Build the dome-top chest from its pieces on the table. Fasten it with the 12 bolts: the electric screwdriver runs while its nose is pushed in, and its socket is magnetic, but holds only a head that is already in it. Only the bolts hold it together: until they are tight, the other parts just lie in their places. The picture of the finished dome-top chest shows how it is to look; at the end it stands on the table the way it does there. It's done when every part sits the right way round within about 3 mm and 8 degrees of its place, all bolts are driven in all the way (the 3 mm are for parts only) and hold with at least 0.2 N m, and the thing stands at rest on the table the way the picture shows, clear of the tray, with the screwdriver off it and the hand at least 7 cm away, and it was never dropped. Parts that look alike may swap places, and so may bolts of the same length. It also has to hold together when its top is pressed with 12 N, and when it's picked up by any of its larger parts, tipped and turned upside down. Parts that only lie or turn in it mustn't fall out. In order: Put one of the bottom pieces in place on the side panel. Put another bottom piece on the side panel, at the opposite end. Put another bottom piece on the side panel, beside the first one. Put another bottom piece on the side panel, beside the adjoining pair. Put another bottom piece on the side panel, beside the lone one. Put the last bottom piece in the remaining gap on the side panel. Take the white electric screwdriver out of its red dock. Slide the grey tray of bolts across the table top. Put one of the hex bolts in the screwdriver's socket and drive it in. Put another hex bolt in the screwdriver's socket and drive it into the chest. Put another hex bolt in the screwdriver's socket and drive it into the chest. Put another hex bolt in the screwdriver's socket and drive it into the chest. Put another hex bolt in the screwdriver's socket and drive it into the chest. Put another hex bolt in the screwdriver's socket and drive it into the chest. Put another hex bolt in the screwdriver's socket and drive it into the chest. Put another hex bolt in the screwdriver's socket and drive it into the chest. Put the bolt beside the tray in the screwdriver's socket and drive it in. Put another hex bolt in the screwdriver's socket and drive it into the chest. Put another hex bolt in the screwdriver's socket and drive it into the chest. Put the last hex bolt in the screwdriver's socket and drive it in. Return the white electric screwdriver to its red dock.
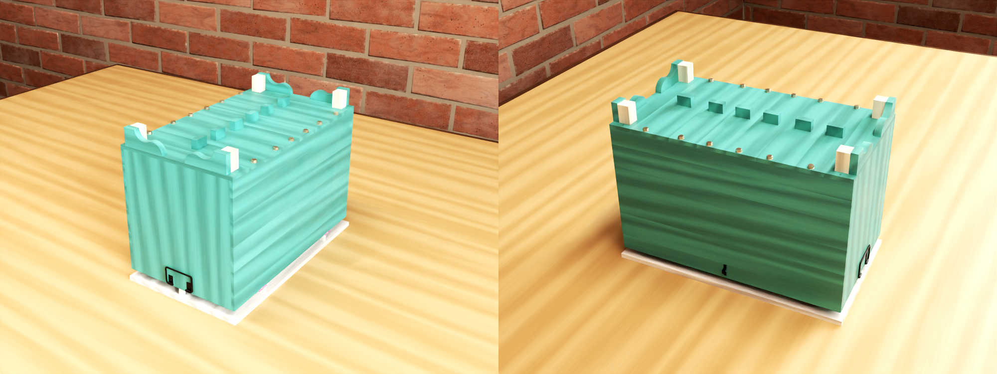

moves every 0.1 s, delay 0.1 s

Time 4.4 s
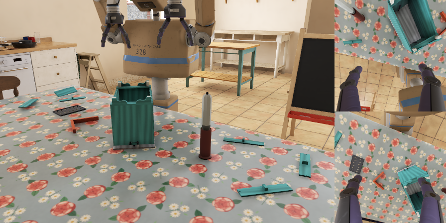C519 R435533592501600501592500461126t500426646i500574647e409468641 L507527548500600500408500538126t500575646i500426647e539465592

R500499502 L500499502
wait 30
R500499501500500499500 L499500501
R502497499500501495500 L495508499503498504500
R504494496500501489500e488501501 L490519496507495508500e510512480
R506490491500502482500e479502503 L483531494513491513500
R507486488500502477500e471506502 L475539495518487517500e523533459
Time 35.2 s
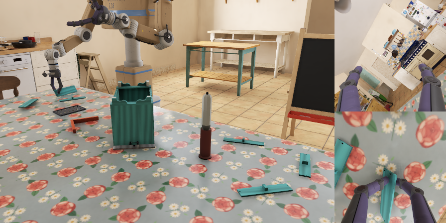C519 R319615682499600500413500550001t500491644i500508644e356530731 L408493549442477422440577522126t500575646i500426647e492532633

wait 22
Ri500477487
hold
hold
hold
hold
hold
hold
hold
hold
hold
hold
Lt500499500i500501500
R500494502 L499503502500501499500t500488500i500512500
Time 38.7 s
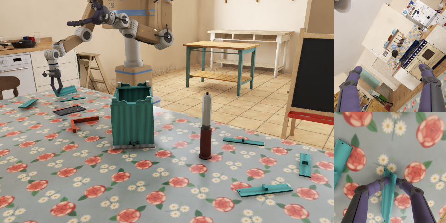C519 R319615682499600500413500550001t500491644i500508644e356530731 L408494549442477422440577522126t500574646i500426647e492532633

R500485503 L496510502499504498500
R501474502497497500500i500477488 L494519508499506497500t500489500i500511500
R503466501493491501500t500517491i500478489e512507510 L493527516499508497500t500493499i500510499
R505464499489484502500 L493531524498509496500t500494500i500511500
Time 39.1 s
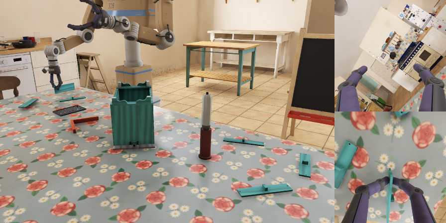C519 R319606682499600495411501546000t500492644i500507644e360532735 L406501551435478427445579525103t500560646i500440647e496532634

R508465498485478504500 L492534528498510495500t500495500i500511500
R510470497482474506500 L491535530498509494500t500494500i500512500
R513477495481472508500 L490534531498509494500t500493500i500512496
R515484493482472510500 L490533531498509494500t500492500i500512492
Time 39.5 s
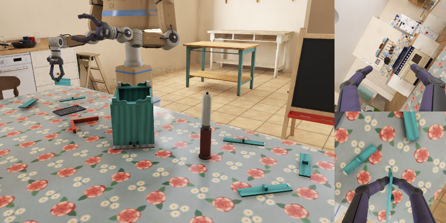C519 R322594681496596471401500513000t500492644i500507644e371536737 L401515563425481437454584529081t500553646i500455646e501533638

R516488491482473512500 L490533532499509494500t500492500i500513485
R516491490482473513500 L490533533499509493500t500492497i500511487
R517493489483473514500 L490533534499508492500t500492494i500510492
R518496489483474515500 L490533533499509491500t500492491i500510497
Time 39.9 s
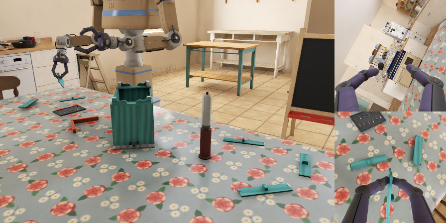C519 R328590676495585448404481478000t500492644i500507644e377538745 L397530576416488446466588533056t500542643i500470631e505534642

R519498488484475517500 L490531532500509491500t500489488i500511499
R519499487484476519500 L490530530500508491500t500489489i500506499
R520501487485476520500 L490531531501508490500t500491493i500505500
R521503486486476521500 L491532531502509489500t500494497
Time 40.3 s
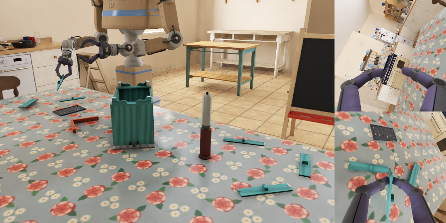C519 R335590671497573431421456457000t500492644i500507644e380538752 L392541587411498455480591535035t500531631i500479630e506534643

R521504486486477522500 L491531531502509488500t500495499
R521506486487478523500 L489530531502509488500t500495500
R522507485488478524500 L488530533503510487500i500501499
R522508484489479524500 L488530532504510487500t500495499i500507497
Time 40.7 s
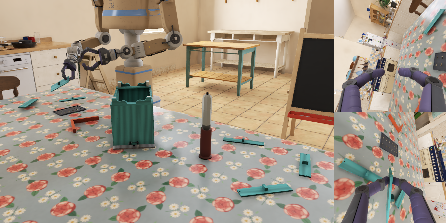C519 R344592663502557418461425448000t500492644i500507644e381538758 L387557602407516468502592540026t500524630i500481631e505534643

R523508483490479525500 L488530531504510486500t500491496i500513493
R524509482490479526500 L488529531505510486500t500488494i500517491e488499489
R524509481491479527500 L488529531505511485500t500500502i500495503
R524509480492480527500 L487529530506512485500
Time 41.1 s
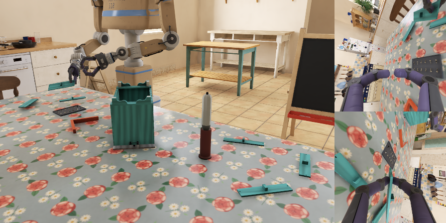C519 R352595657508547412499412453000t500492644i500507644e379538757 L382568613408533481522587544003t500514626i500494624e501534642

R525509479493481527500 L485529529507512484500t500506504
R526510478493481527500 L484526525508512484500i500494502
R524510477494481527500 L485522519507511485500
R522508476494481528500 L485517512506509488500
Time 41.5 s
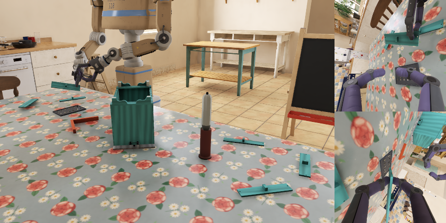C519 R364600646516541410549418471000t500492644i500507644e373538749 L375582625417555502550574546021t500520630i500482631e488533635

R520505477494482526500 L486512508
R516500480495485522500 L488508504
R511497485496489517500 L490507502
R507496491498493511500 L493504501
